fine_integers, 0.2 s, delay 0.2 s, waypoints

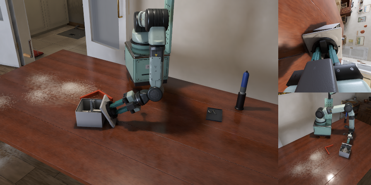R 250 360 71, 84 -28 -46, 44 -14 89, 29. Camera 419 1519 820, -21 -85 -49, -97 24 1
24996,35970,7128,17361,12575,7586,2929

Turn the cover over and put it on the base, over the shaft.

24973,35992,7145,17399,12520,7743,29
